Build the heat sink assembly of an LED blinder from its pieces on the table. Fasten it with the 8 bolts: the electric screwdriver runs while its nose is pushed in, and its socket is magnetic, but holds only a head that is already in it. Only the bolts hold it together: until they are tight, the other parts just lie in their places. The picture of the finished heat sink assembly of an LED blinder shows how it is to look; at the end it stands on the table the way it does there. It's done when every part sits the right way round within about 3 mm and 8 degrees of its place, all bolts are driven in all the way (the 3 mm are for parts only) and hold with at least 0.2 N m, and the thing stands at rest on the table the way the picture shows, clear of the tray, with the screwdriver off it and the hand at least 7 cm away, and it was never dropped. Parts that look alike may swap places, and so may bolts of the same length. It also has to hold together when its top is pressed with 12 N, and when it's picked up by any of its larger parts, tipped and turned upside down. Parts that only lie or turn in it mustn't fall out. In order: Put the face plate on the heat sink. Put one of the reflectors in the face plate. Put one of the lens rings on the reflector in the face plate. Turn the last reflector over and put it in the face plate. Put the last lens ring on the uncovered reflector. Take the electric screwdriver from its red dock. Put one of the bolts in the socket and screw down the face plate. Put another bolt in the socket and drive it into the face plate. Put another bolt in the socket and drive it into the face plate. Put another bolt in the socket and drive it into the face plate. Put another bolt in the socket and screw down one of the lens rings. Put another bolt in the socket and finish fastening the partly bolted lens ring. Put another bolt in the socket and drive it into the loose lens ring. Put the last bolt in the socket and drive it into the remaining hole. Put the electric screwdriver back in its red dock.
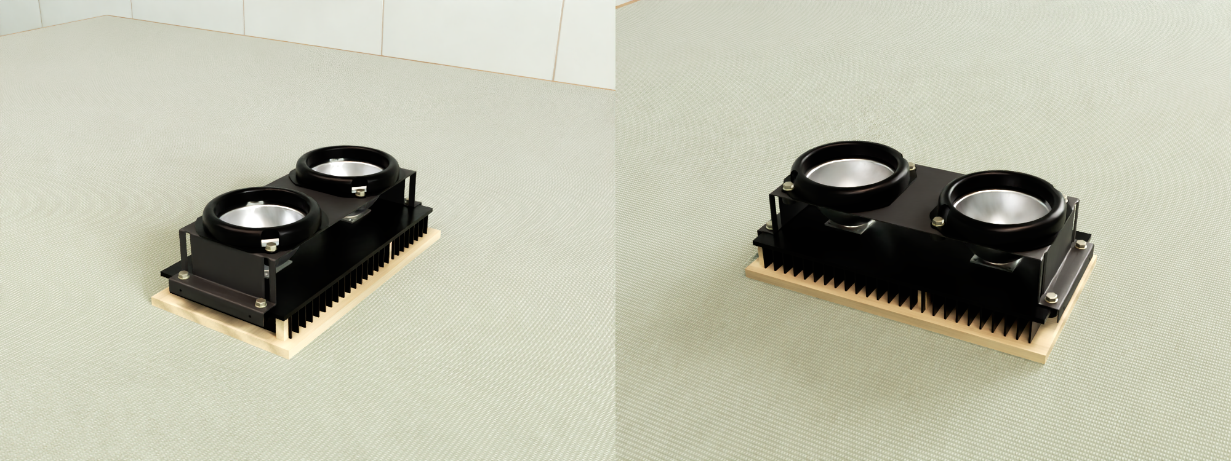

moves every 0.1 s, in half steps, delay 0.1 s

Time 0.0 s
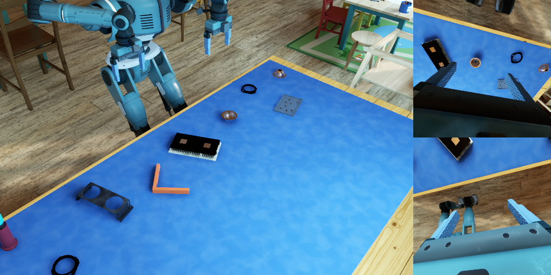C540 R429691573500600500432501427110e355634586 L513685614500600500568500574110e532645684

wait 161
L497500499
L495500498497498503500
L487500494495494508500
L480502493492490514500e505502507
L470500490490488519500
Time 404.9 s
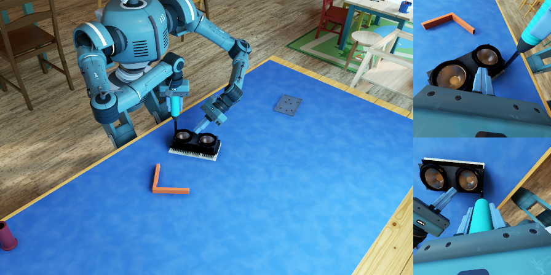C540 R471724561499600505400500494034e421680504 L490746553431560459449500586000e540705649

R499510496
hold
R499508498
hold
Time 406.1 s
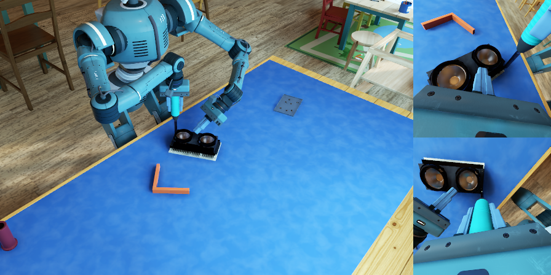C540 R471724561499600505400499494034e421680504 L490746553431560459449500586000e540705649

hold
Re499512503
hold
R499506498
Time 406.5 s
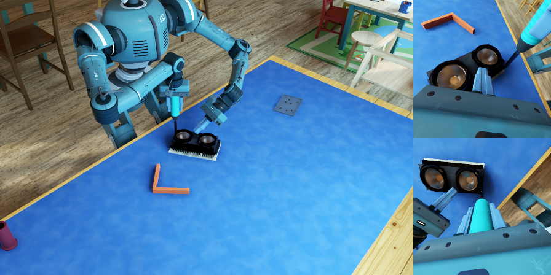C540 R471724561499600505400499494034e421681505 L490746553431560459449500586000e540705649

R499502498
R499498498
R499496498
R499496498
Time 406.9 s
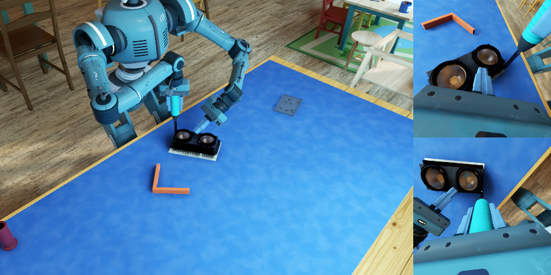C540 R471723561499600505400499494034e421681505 L490746553431560459449500586000e540705649

hold
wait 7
R500502500
R500506500
R500508500
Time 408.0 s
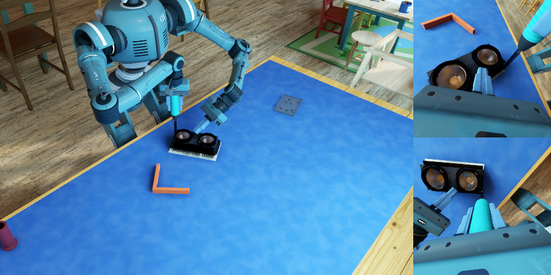C540 R471723561499600504400499494034e421681505 L490746553431560459449500586000e540705649

R500510500
hold
hold
hold
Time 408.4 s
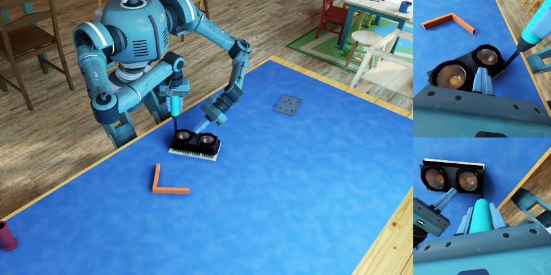C540 R471724561499600504400499494034e421681505 L490746553431560459449500586000e540705649

R500508500
hold
hold
R499508498
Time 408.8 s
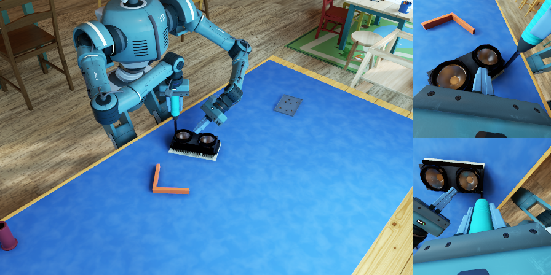C540 R471724561499600505400500494034e421681505 L490746553431560459449500586000e540705649

hold
hold
hold
R499508498
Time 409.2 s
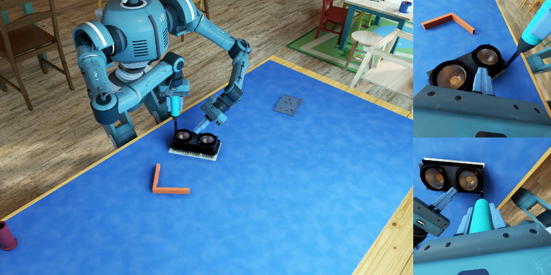C540 R471724561499600505400499494034e421681505 L490746553431560459449500586000e540705649

hold
hold
hold
hold
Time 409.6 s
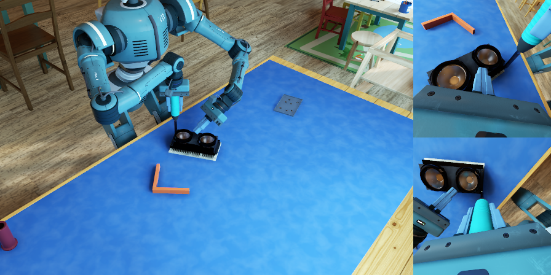C540 R471724561499600505400500494034e421681505 L490746553431560459449500586000e540705649

hold
hold
Re501514502
hold
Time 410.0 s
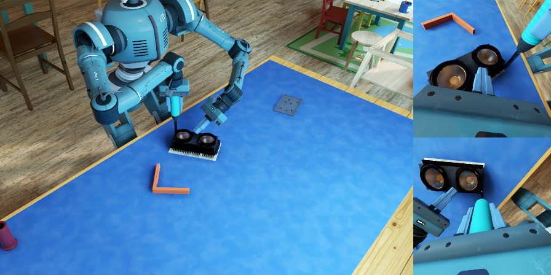C540 R471724561499600505400500494034e421681505 L490746553431560459449500586000e540705649

hold
hold
hold
hold
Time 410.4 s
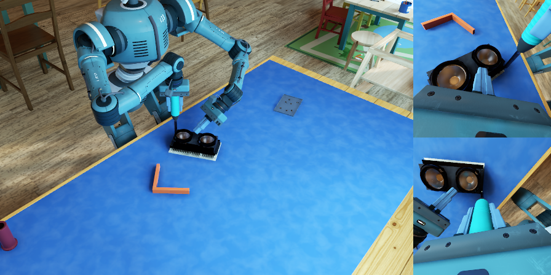C540 R471724561499600505400500494034e421683505 L490746553431560459449500586000e540705649

hold
R499510498
hold
R500508500
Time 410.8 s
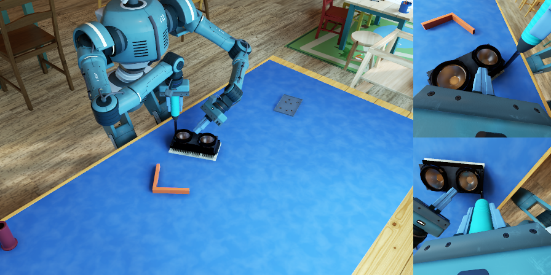C540 R471724561499600505400499494034e421683505 L490746553431560459449500586000e540705649

hold
hold
R499508498
hold
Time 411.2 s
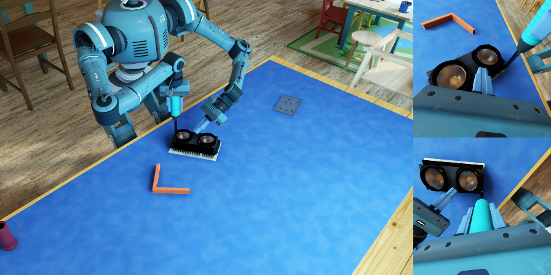C540 R471724561499600505400499494034e421683505 L490746553431560459449500586000e540705649

hold
hold
hold
hold
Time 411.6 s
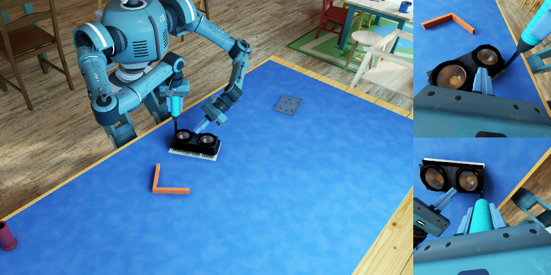C540 R471724561499600505400500494034e421683505 L490746553431560459449500586000e540705649

hold
hold
hold
hold
